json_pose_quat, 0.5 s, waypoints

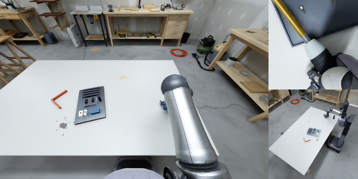R 523 -212 801, 43 79 -44, -38 -28 -88, 0, tips 14 55 98, 17 60 105, 4 32 102, -10 46 101. Base. Head 0 50. Camera 128 -1 1406, 65 0 -76, 0 -100 0
{"arm": {"position": [0.523, -0.212, 0.801], "rotation": [0.525, -0.796, 0.291, -0.078], "gripper": 0.000, "thumb": [0.014, 0.055, 0.098], "index": [0.017, 0.060, 0.105], "middle": [0.004, 0.032, 0.102], "ring": [-0.010, 0.046, 0.101]}, "base": [0.000, 0.000, 0.000], "head": [-0.001, 0.866]}

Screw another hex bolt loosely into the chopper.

{"arm": {"position": [0.524, -0.212, 0.805], "rotation": [0.570, -0.762, 0.290, -0.099], "thumb": [0.014, 0.066, 0.092], "index": [0.017, 0.052, 0.103], "middle": [0.004, 0.029, 0.100], "ring": [-0.010, 0.045, 0.101]}}
